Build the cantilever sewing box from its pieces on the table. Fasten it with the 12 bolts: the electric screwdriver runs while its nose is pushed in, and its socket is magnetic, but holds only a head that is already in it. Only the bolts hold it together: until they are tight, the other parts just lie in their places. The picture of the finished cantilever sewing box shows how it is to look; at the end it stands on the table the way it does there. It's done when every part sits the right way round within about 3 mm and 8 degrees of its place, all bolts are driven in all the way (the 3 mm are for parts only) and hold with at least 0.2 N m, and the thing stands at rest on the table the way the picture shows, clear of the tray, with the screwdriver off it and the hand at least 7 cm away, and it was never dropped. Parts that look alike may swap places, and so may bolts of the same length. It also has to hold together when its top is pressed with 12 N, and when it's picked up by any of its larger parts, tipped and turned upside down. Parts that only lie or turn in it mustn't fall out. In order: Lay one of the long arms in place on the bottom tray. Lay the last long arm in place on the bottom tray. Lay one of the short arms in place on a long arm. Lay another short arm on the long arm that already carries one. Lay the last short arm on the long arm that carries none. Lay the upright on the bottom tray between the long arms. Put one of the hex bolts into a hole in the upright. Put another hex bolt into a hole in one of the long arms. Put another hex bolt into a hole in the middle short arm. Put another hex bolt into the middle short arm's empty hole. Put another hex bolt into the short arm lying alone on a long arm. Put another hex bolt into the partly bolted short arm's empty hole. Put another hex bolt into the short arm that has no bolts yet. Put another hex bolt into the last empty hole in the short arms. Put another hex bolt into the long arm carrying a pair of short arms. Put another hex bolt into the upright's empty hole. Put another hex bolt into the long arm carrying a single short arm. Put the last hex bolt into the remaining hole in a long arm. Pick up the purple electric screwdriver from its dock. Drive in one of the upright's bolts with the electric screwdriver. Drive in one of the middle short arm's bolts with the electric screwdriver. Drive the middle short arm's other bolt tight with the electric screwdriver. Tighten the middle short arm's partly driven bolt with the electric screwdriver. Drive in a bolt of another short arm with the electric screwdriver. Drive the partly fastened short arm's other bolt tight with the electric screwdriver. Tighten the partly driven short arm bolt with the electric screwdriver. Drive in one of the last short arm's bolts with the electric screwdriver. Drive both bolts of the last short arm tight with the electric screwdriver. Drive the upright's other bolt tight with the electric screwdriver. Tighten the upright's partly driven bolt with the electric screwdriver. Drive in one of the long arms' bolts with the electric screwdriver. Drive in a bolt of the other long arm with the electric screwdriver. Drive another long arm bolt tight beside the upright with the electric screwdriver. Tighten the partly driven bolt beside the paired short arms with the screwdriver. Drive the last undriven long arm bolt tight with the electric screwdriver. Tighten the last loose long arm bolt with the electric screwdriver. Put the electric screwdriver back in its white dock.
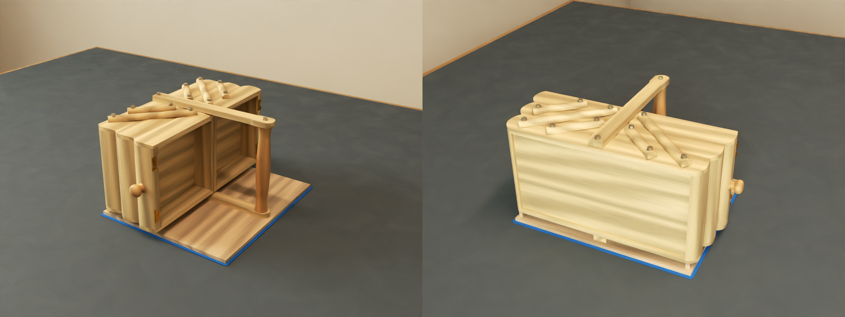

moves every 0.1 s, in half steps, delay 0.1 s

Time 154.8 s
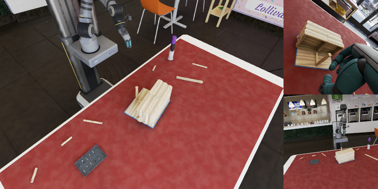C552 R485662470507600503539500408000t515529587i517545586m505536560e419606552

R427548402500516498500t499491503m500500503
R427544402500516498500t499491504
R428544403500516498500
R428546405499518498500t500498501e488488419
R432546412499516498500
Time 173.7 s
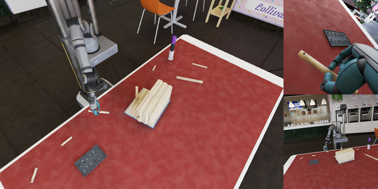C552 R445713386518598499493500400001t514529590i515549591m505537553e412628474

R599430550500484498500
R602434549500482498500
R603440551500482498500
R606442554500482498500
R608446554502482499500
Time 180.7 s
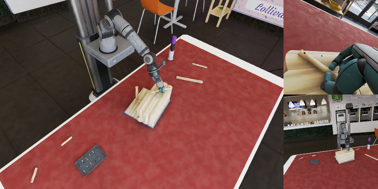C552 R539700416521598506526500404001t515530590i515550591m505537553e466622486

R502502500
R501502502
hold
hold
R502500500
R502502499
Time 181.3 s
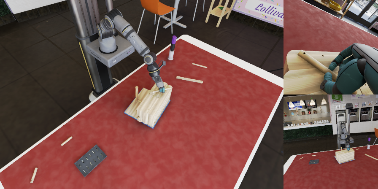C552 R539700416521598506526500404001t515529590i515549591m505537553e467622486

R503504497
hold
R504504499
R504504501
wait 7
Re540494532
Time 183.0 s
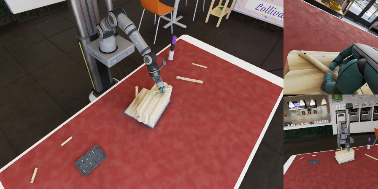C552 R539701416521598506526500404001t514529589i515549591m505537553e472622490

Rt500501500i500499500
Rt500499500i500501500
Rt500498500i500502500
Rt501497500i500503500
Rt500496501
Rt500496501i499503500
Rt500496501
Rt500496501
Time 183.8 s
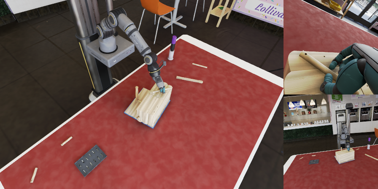C552 R540701416521598506526500404006t514527589i515553591m505537553e472622490

R498496500
R500492500
R510492502500500502500t500498501
R523494506499500504500t501500501m500499504
R535498508499498506500m500499506
R543500510i500501500m500499506
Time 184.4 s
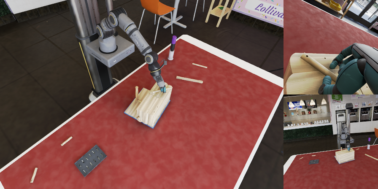C552 R541700417520598506526500404010t514523590i515554591m505537554e473622490

R541500510499498504500m500500505
R535500510497498503500m500500504
hold
R508500502
hold
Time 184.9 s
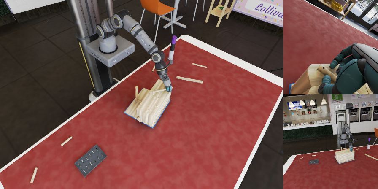C552 R549700419517599505528500404009t514524590i515555591m505536562e478626491

Rt500503500i500497500
Rt500505500i500496500
Ri500496500
Ri500495500
Ri500495500
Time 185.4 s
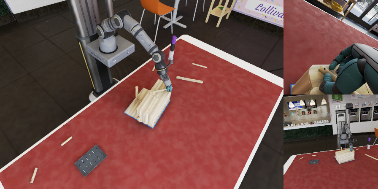C552 R550700419517598505528500404003t515528590i515551591m505536562e478626491

Rt500496500i501495500
Ri501495500
Rt500500499i500499499
Rt500504498i500498498m500500499
Rt501507498i501496497m500500497
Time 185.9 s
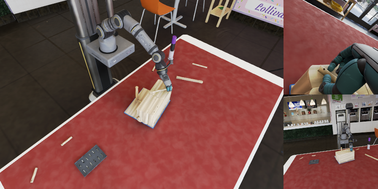C552 R550700419517598505528500404003t514526590i516547592m505536562e478626491

Rt501506498i501495497
Rt501506498i501494497m500500497
Rm500500497
hold
Rm500500497
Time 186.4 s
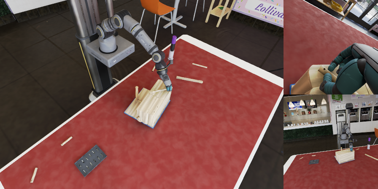C552 R550700419517598505528500404002t515528590i515548592m505536558e478626491

hold
Rm500500497
R500498498
R500496498m500501498
Rt501506497
R500498498m500501499
R501502496m500501499
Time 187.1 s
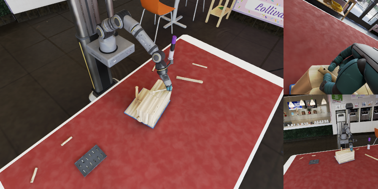C552 R550700419517599505528500404002t515528590i515547592m505537553e478626491

hold
R501504496
R500504498
R500506500
R500504502
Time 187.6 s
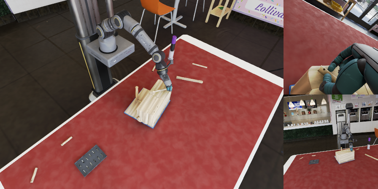C552 R550700418517598504528500404003t515527590i516547591m505538552e478626491

hold
Rt501507497
hold
R500502498
hold
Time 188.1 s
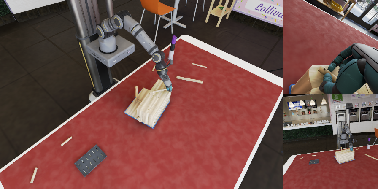C552 R550700419517598504528500404003t515527590i515547591m505538552e478626491

hold
hold
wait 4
Re515502514
Rt501505498i501496498
Rt500502499i500499499
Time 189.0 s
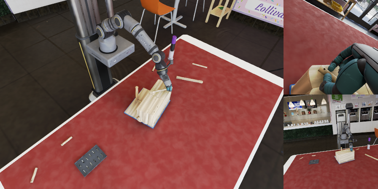C552 R550700419517598505528500404003t515527590i515547591m505538552e479626491

Rt500499500i500501500
Rt500498500i500502500
Rt500497500i500503500
Rt500497500
Rt500497500i499505500m500499502
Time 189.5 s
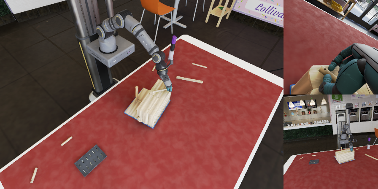C552 R550700419517598505528500404006t515525590i516549591m505538552e480626492

Rt500500501m500499505
Rm500498506
Ri500502500m500499506
Rm500500505
hold
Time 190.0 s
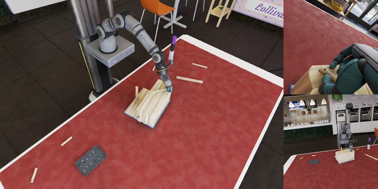C552 R550700419517598505528500404008t515524590i515554591m505536559e480626493

hold
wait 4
R498490500
R494474499
R477458494
R453450489
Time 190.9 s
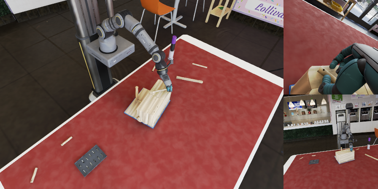C552 R550699418517599505528500404008t515525591i515554591m505537561e480626493

R432448482m500500501
R419448477
R419450477
R425454478
R443462482
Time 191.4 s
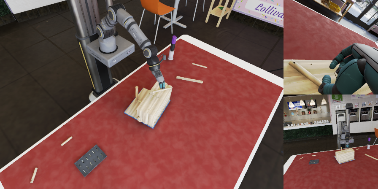C552 R535687415517598504528499404008t515525591i515555591m505537562e469617494

R458470488
R475480494
hold
hold
hold
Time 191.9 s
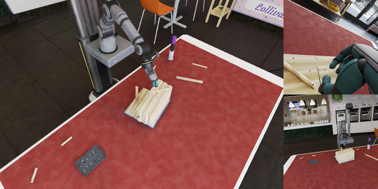C552 R526681412517598505528500404008t515525591i515555591m505537562e463613495

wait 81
B501503500
B503511500
B505522500
B507534500
B509544501
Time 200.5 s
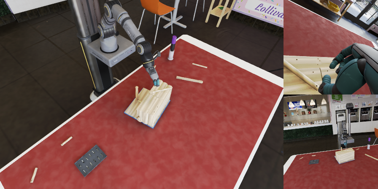C552 R530681414517598505528500404008t515525591i515555591m505537562e467613497

B512552501
B514559500
B515564500
R502500500 B515567501
B515568501
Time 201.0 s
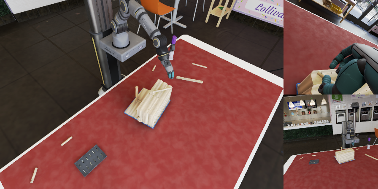C552 R554681431517598505528500404008t515525591i515555591m505537562e490613513

B515566500
B514563500
B513557501
B511550501
B509541500
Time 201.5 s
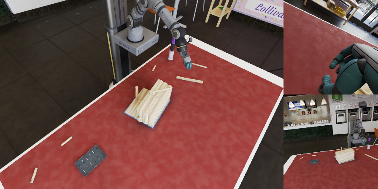C552 R582681451517599505528500404008t515525591i515555591m505537562e519614533

B507531500
B505520500
hold
hold
hold
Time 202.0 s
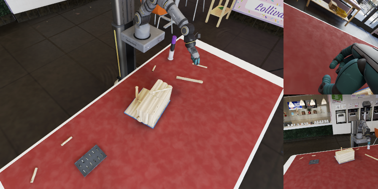C552 R594681460516599505528500404008t515525591i515555591m505537562e531614542

hold
hold
hold
hold
hold
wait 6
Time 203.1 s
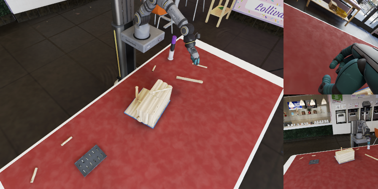C552 R594681459517598505528500404008t515525591i515555591m505537562e530614541

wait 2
R503490507500504500500
R506476518500508500500t500498500i500501500
R514476538500516500500
R521488560500524500500t500499500
R531510585500528500500
R539526604500532500500
